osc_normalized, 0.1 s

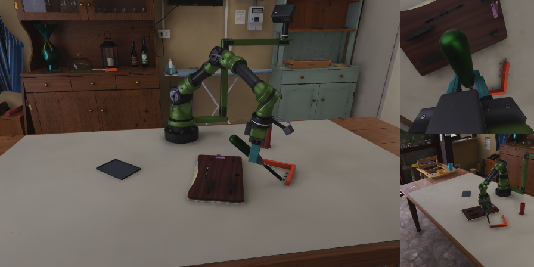R 458 212 102, -16 -7 -98, -88 47 11, 32. Camera 1257 -93 507, -92 14 -36, 15 99 0

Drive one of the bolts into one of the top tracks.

[-0.011, 0.050, 0.030, -0.096, 0.015, -0.033, 0.52]
